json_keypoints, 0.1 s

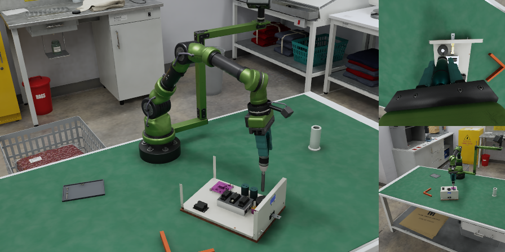R 511 138 234, 13 10 -99, 58 -81 0, 32. Camera 1417 -569 905, -79 40 -46, 47 88 -4
{"arm": {"points": [495.6, 126.7, 352.2, 495.8, 159.2, 233.8, 526.0, 117.0, 233.6]}}

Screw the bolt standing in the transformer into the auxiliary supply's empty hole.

{"arm": {"points": [495.5, 126.6, 354.2, 505.0, 146.3, 235.7, 516.8, 129.9, 235.7]}}
